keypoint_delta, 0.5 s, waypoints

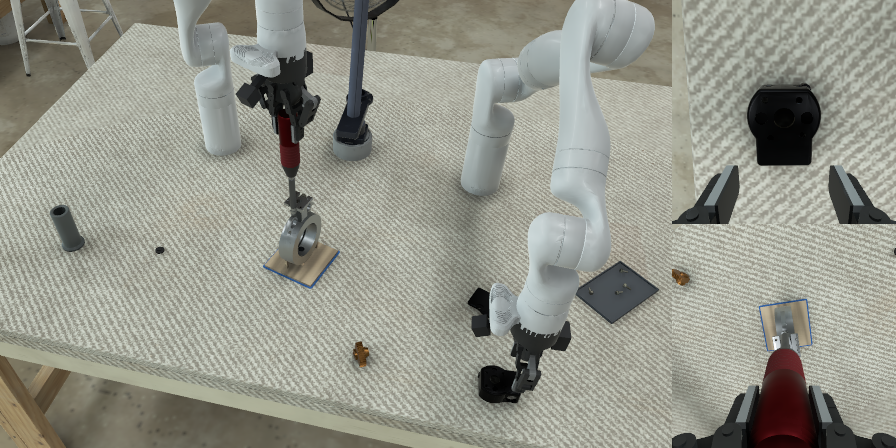R -83 627 876, 0 100 -1, -78 1 63, 34. L 312 910 577, 0 100 1, 16 -1 99, 62. Camera 989, 0 70 71, 100 0 0

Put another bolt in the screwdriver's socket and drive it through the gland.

R500507500492501506508500494 L500500500
